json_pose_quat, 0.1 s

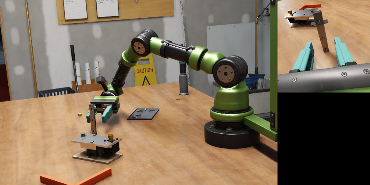R 385 -265 51, 48 84 -26, 87 -49 0, 46. Camera 561 1185 455, -22 -95 -22, -97 24 -7
{"arm": {"position": [0.385, -0.265, 0.051], "rotation": [0.305, -0.684, -0.399, -0.528], "gripper": 0.046}}

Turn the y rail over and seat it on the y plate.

{"arm": {"position": [0.392, -0.252, 0.041]}}
